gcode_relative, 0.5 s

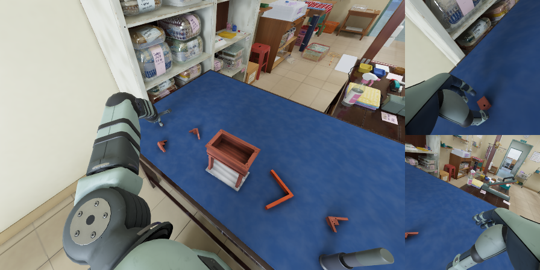R 522 -504 1084, 0 50 -87, 100 0 0, 81, tips 13 -10 103, 18 89 104, 3 89 105, -11 90 102. L 487 680 786, 25 -7 -97, -28 -96 0, 21, tips 12 -16 105, 13 -63 105, 5 -36 63, -8 -34 55. Base. Head 39 48. Camera 115 50 1442, 52 42 -74, 63 -77 0

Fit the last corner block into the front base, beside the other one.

T2 G91 G1 X2.4 Y-1.1 Z-10.8 A0.0 B0.0 C0.0 S16.0
T2 M100 (thumb) 0.2 -4.2 0.4
T2 M100 (index) 0.1 2.9 0.0
